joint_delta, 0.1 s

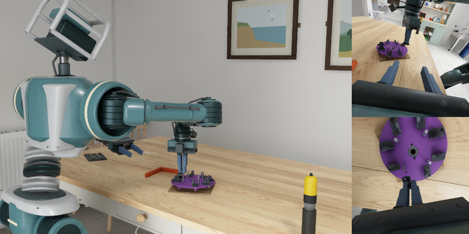R joints 86 30 -99 93 -93 80 39, 477 -117 92, -1 -1 -100, 41 -91 0, 6. L joints 45 55 -64 90 146 -57 85, 448 136 125, 0 -97 -26, -100 0 1, 54. Torso joints 364. Base. Camera -727 -1207 543, 72 68 -14, 68 -73 0

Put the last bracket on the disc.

R499500499499499499500494
